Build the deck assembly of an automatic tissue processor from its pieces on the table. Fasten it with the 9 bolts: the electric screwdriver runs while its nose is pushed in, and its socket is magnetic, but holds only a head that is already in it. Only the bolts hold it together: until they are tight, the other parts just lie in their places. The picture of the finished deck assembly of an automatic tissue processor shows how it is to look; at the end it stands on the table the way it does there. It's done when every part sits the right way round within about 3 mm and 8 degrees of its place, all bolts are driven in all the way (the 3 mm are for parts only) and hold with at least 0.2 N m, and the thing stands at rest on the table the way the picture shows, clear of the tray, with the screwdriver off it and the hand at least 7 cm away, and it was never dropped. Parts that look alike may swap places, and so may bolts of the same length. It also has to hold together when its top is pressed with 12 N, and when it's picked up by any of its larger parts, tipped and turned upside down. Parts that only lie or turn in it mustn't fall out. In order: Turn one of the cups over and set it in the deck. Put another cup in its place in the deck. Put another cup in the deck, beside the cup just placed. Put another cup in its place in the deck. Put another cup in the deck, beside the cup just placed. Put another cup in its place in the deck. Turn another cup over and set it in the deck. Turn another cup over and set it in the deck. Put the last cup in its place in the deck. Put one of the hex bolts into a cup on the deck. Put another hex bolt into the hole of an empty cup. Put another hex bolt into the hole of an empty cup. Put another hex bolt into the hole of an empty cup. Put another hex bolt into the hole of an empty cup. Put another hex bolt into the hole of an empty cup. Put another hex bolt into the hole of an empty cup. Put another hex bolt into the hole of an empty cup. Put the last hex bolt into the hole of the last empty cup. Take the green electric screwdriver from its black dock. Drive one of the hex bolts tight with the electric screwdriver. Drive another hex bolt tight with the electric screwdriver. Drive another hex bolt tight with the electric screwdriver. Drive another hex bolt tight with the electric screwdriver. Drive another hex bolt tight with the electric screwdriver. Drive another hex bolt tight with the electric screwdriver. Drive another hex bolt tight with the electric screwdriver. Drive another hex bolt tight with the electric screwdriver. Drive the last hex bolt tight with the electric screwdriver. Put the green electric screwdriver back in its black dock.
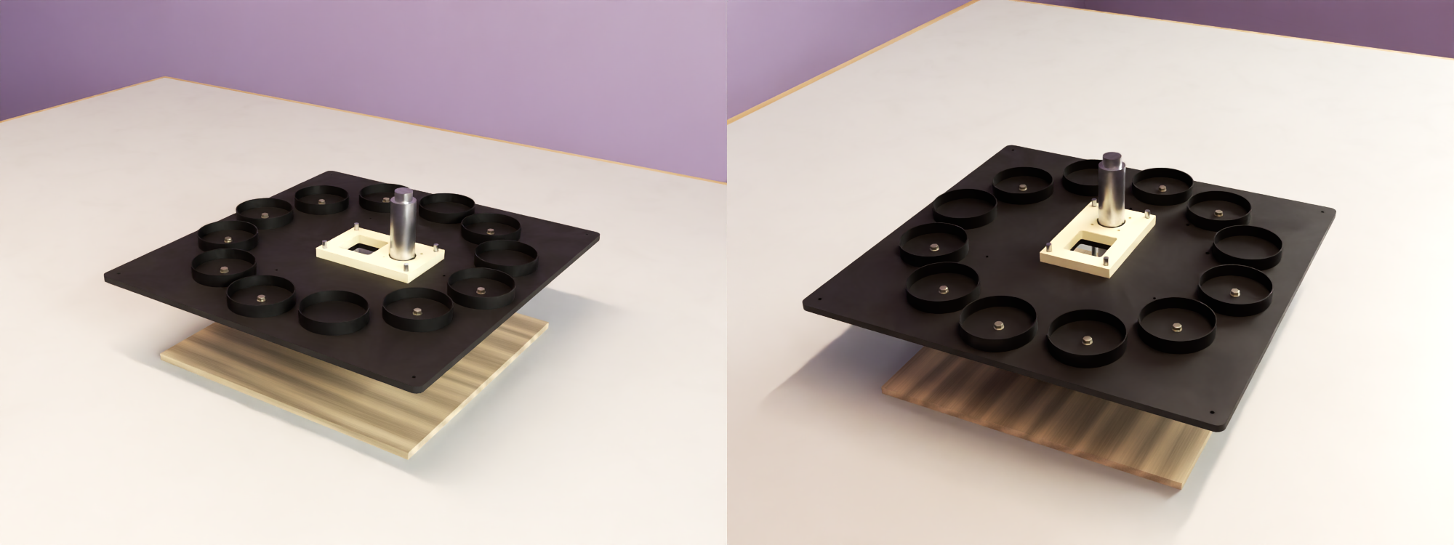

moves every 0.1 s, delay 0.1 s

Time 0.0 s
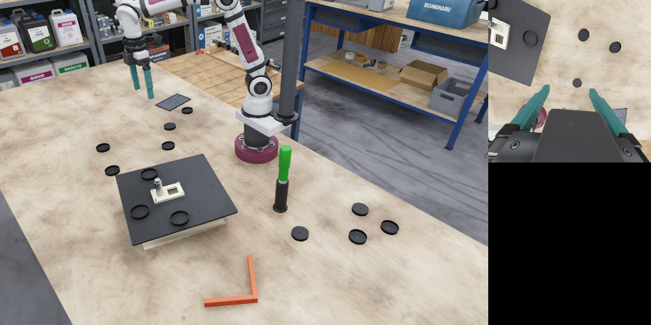C537 R420630514500600497431502573080

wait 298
R500500500500500500486
R502501497
R504503493501501499500
R509507484502502496500
R515512474503503494500
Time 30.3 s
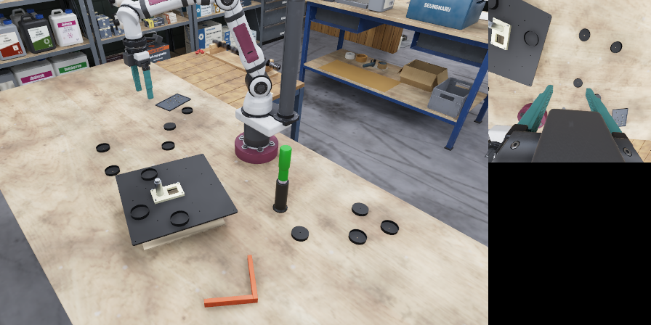C537 R420631513501600498432502573066

R522517465504503493500
R526519460504503492500
R528520459504504491500
R529519460503504491500
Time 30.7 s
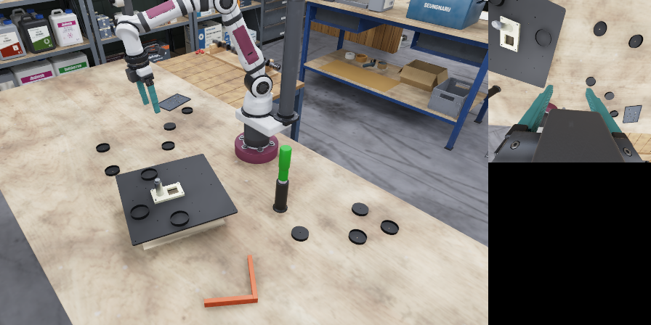C537 R428636501509600503435504576066

R531519461503504491500
R532519463503505491500
R533519463503505491500
R534518463503504492500
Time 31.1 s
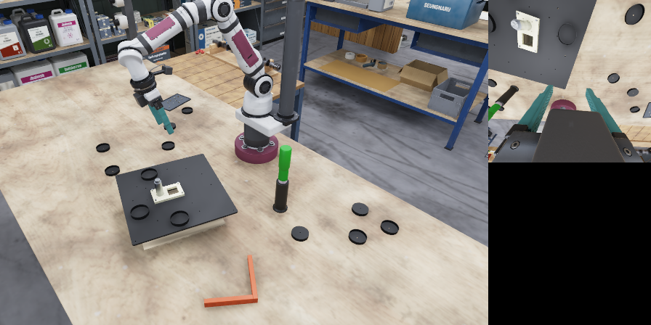C537 R443646482524597510441506581066

R536517463503504492500
R537516464503504491500
R539517465503504491500
R540518467503504491500
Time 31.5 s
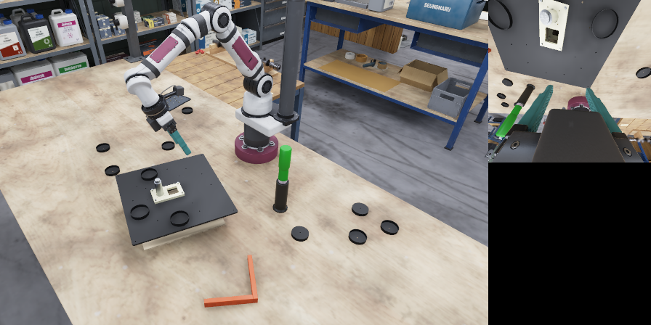C537 R458653467536592514447507584066

R541518469503504491500
R541517470503505492500
R542517471503505492500
R543517473503505491500
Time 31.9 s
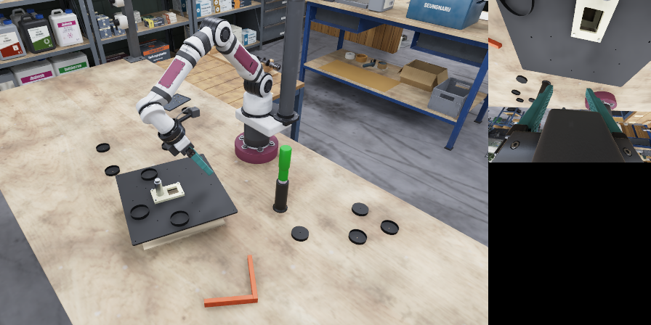C537 R476661453547586518453507588066

R543517474503504491500
R543517474503504491500
R544518476503505491500
R546519478503505492500
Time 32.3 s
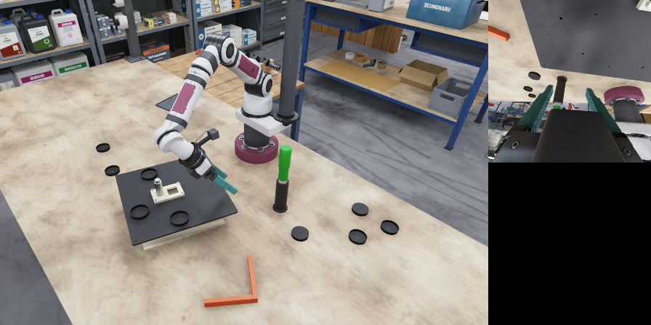C537 R495669442558579521458507591066

R546518479503505492500
R546517480503505491500
R546517482503505491500
R546519483503505492500
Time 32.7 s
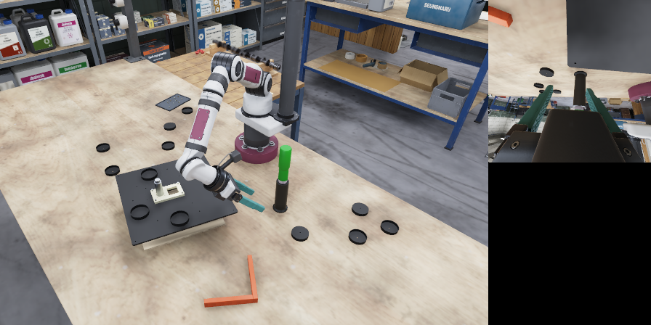C537 R515677434568570522464505593066

R547519484503505492500
R547518486503505491500
R541518488502505492500
R531518491501504494500
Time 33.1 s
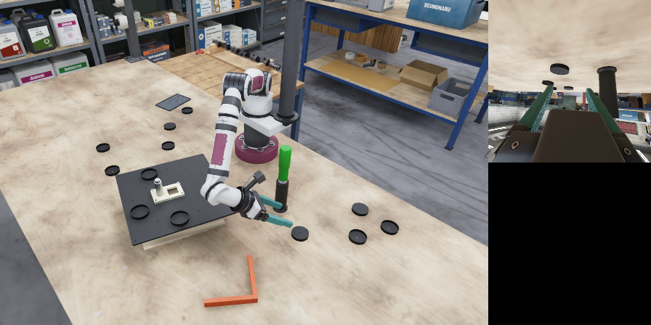C537 R535685428577559523470502595066

R519515494501503496500
R508510496
R502505498
R500502499
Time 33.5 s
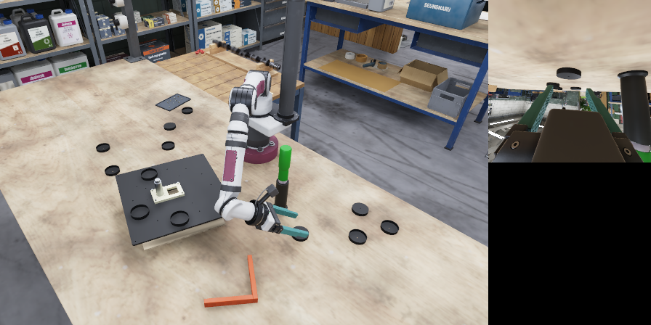C537 R545691425581554522473501596066

hold
hold
hold
hold
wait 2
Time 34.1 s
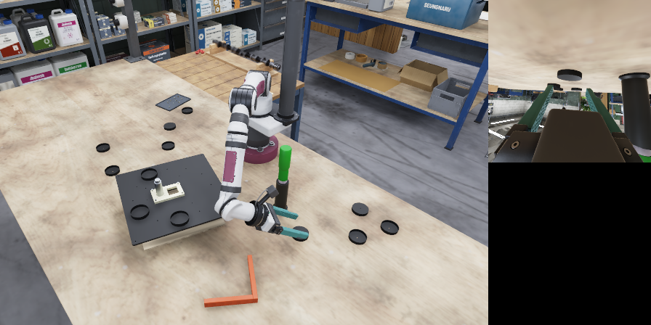C537 R545692425581554521474502597066

hold
R500501500500500500495
R500502500
R501504500
R501508499500501500505
R501511499
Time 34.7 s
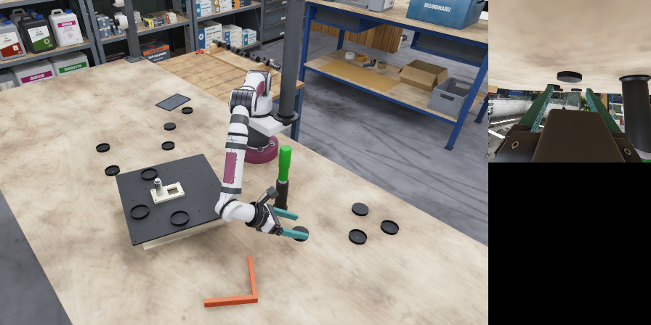C537 R545693425581554521474502597066

R501512499
R501511499
R501508499500500500514
R501505499500500500495
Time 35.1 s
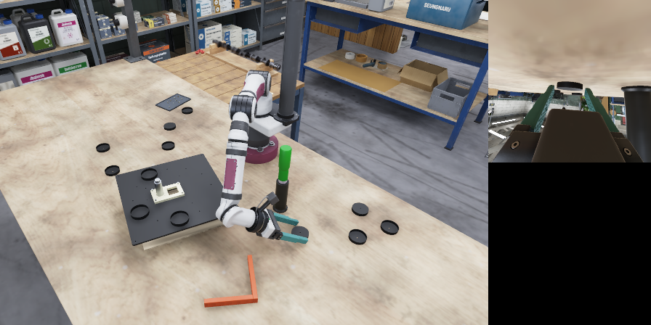C537 R545698424582554520475502597061

R500502500500500500495
R500501500500500500495
R500501501500500500495
R501501499500500501495
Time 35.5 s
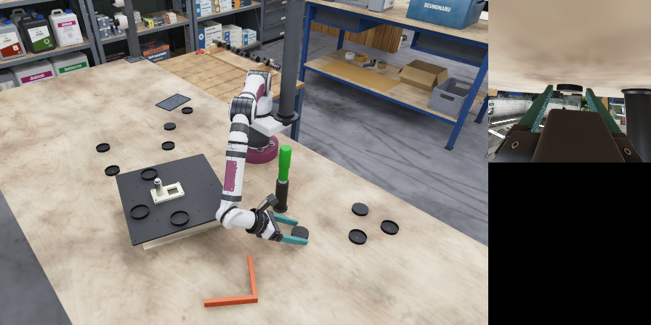C537 R545699424582554521474502597066

R500501501500500501495
R500501500500501500495
hold
R501501500500500500495
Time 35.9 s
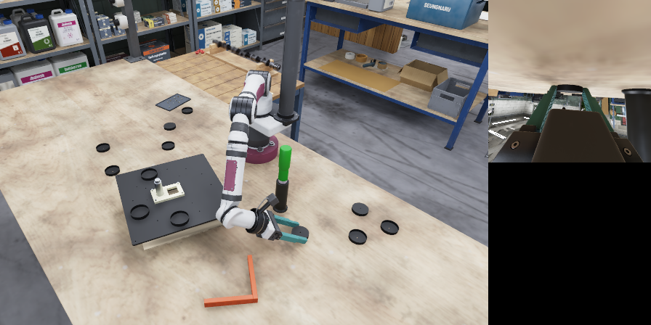C537 R545699424582554520475502597051

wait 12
R501500500
R501499500
R501495500500500501500
R501489500499500502500
R501486499499500506500
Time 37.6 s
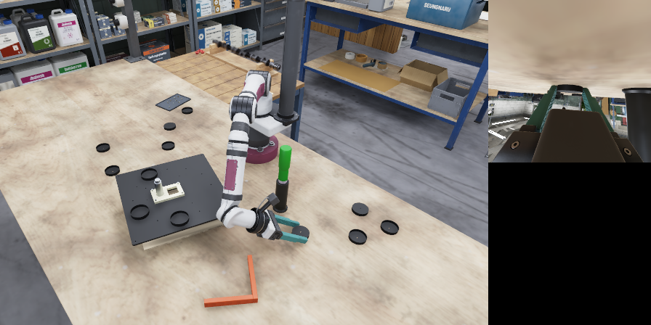C537 R545698424581555520475502597051

R501486498499501510500
R501489498498501514500
R501493498497500517500
R502496497497500518500
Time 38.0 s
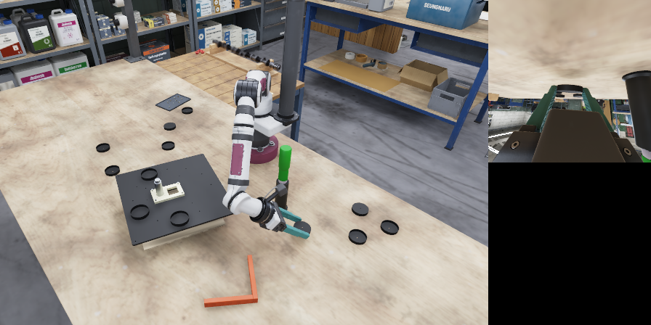C537 R546693424573566517476501597051

R502497497497501518500
R502497497496501518500
R502496496496501518500
R503497497497501518500
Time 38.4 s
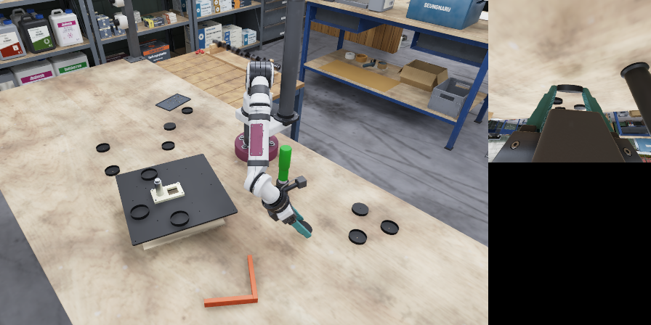C537 R547691423555582513477500597051

R503498498497501518500
R502498497496501518500
R502498497496501518500
R502498497497502518500
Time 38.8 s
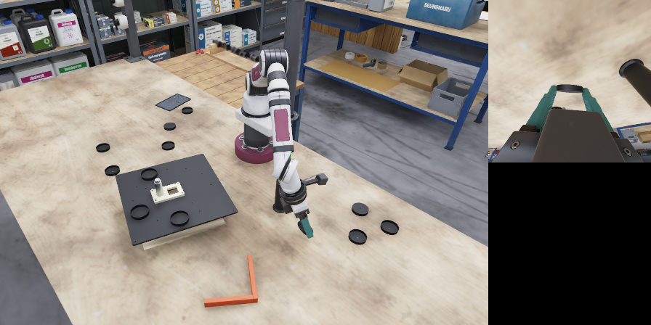C537 R548690421528596507479499598051

R502499497497502518500
R503499497496501518500
R503499497496501518500
R502499497496501518500
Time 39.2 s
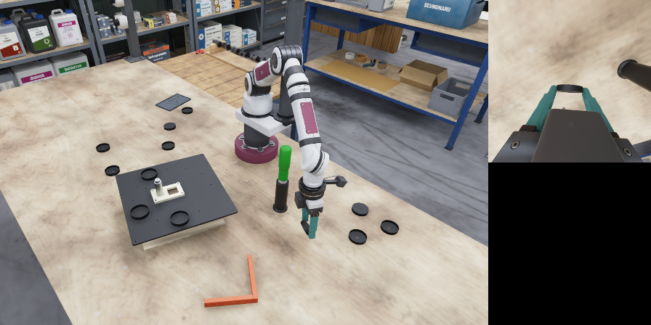C537 R549689420501600502481499598051

R502500497496501518500
R502500497497501518500
R502500497497501518500
R502501497496501518500
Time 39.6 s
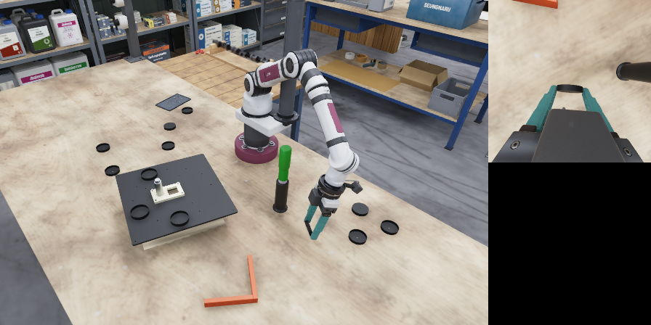C537 R550689419478597497482499598051

R502502497496501518500
R502506497496501516500
R502510498497501513500
R501510498498501509500
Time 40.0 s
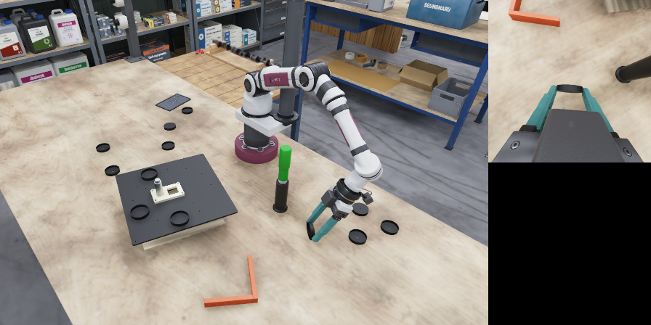C537 R551690418450586492485500599051

R500508499499500504500
R501505500
hold
R500501500500500500500
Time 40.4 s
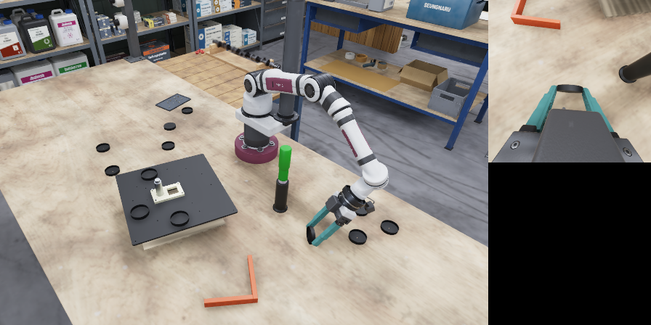C537 R551694417443582491485501599051

hold
hold
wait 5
R500502501
R500503501
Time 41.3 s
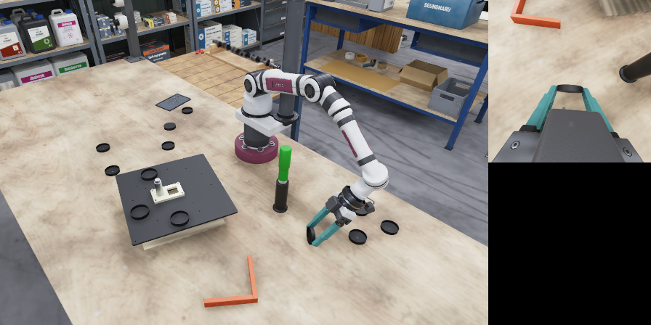C537 R551694417443582491485501599051

R500503500501500501500
R500503500
R500502500500500500500
R500502500500500499514
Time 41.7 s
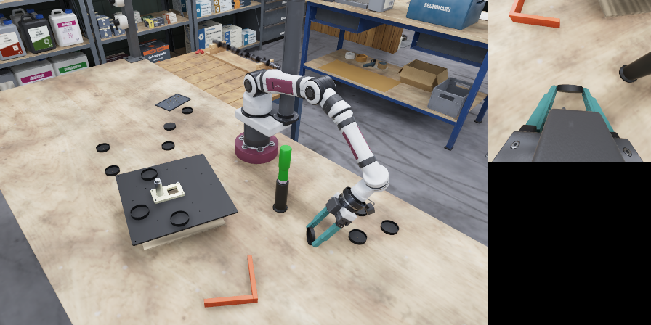C537 R551695417442581492485500599051

R500502500500500499513
hold
hold
hold
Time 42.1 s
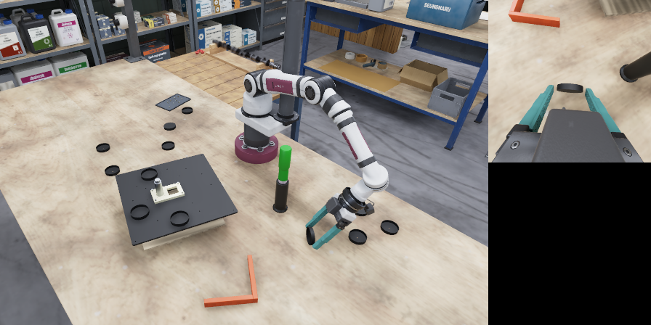C537 R551695418443582492485500599064

R500500500500500499500
R500500500500500497500
R500499500501500493500
R500499500502500488500
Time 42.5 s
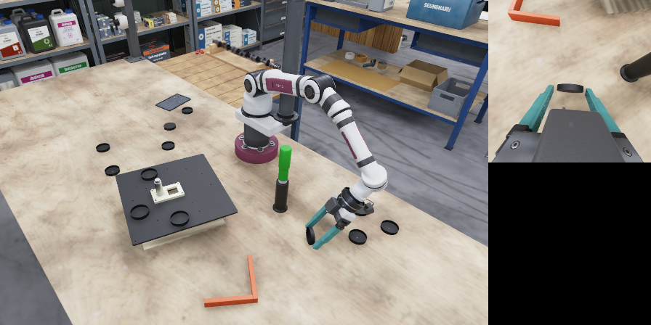C537 R551695418444583492485500599064

R500499500502500484500
R500499500502500482500
R500499500502501482500
R500499500502501482500
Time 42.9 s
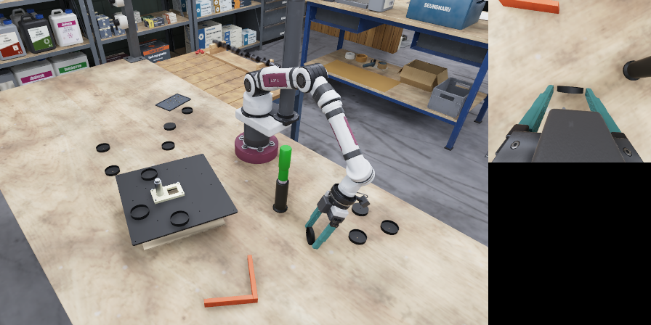C537 R551695418464593494485501599064

R500499500503500481500
R499499500503500481500
R499500500502500481500
R500500500502500482500
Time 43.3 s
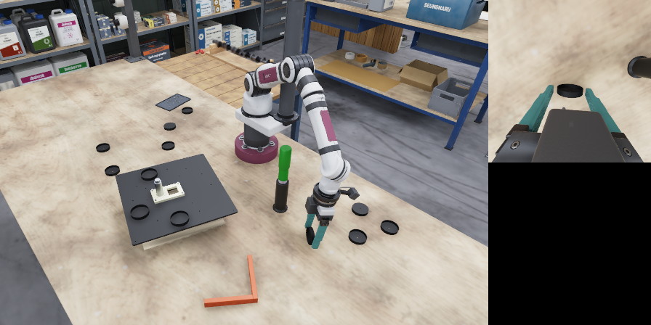C537 R551695417491600498486501599064

R500500500503500482500
R499499500503500481500
R499500500502500481500
R500500500502500481500
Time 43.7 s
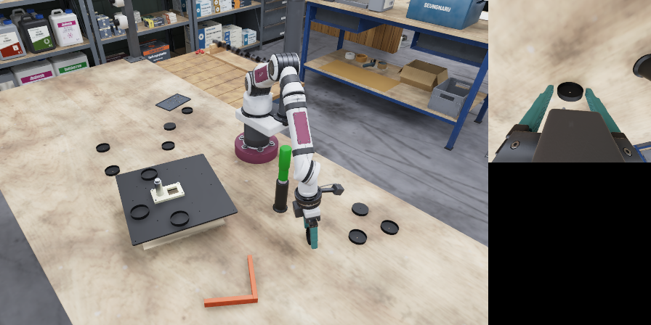C537 R551695417518598501486501599064

R500500500502500481500
R500500500502500481500
R500500500502500482500
R500501500503500481500
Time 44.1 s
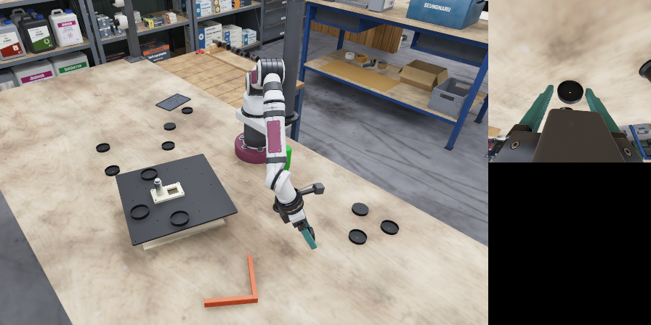C537 R551695417545589504487502599064

R500501500503500481500
R500501500502500481500
R500500500502500481500
R499500500502500482500
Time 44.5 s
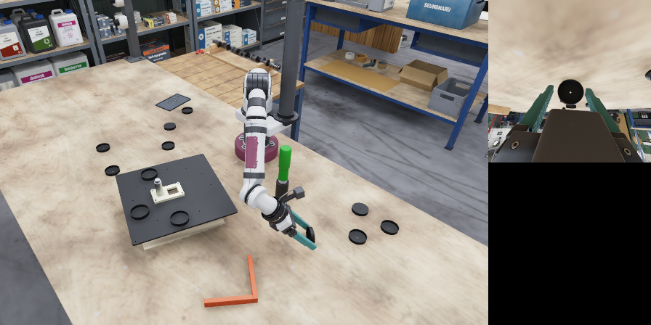C537 R550695417565575507488501599064

R500501500502500482500
R500501500502500483500
R500501500501500487500
R500500500501501492495
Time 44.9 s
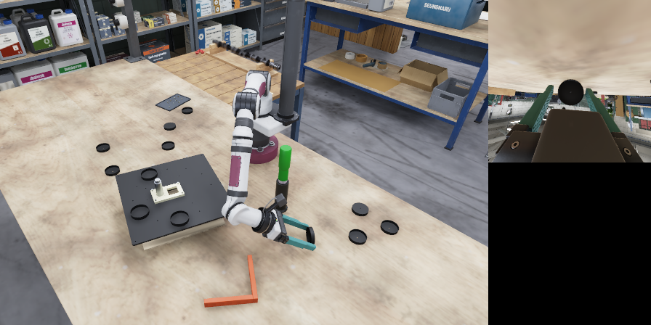C537 R550695417585552510488501599064

R500500500
R500501500500500499495
hold
R500500500500500500495
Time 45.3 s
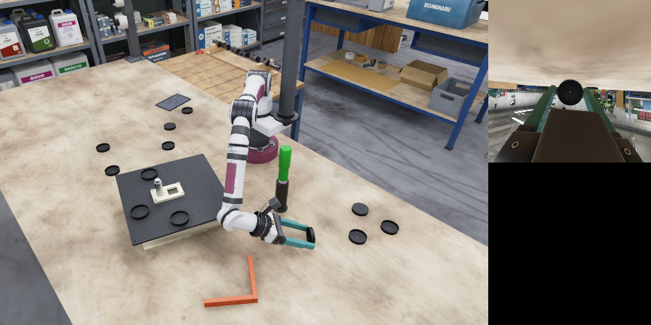C537 R550695417589545510488502599056

hold
R500500500500500501495
hold
hold
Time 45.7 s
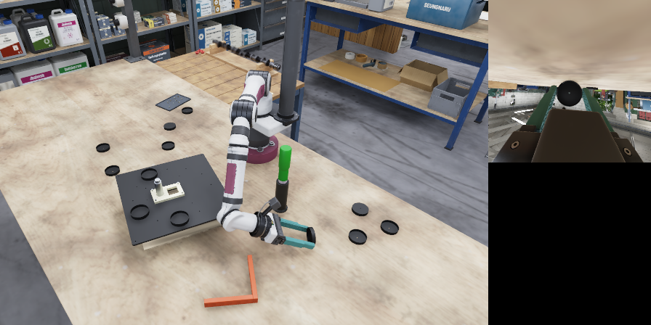C537 R550695417588546510488502599051

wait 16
R500499500
R500498500
R500496500
R498492500
